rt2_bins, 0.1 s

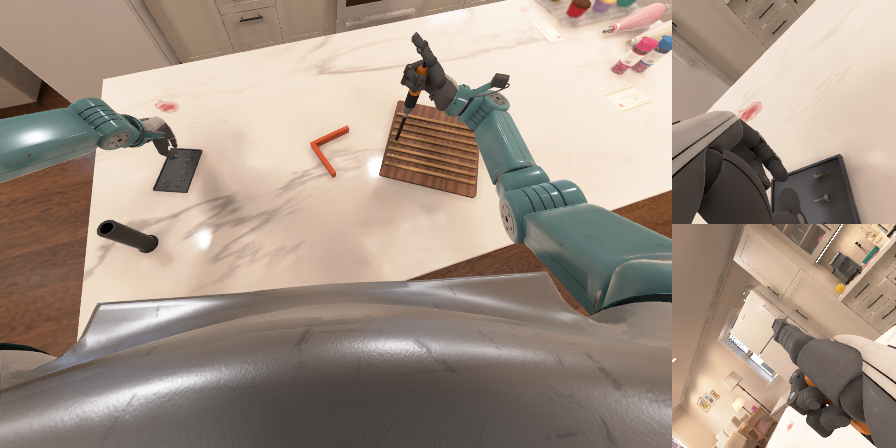R 588 -166 221, -28 95 15, 96 27 9, 0, tips 67 94 79, 22 38 64, 5 34 56. L 593 417 41, 0 0 -100, -97 -26 0, 3, tips 18 -34 107, 18 -60 108, 6 -44 74. Base. Head -4 68. Camera 136 -4 550, 37 -3 -93, -7 -100 0

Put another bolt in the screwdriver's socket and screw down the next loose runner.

0 128 128 127 128 128 128 255 128 128 128 128 128 128 128 128 128 128 128 128 128 128 128 249 128 128 128 128 128 128 128 128 128 128 128 128 128 128
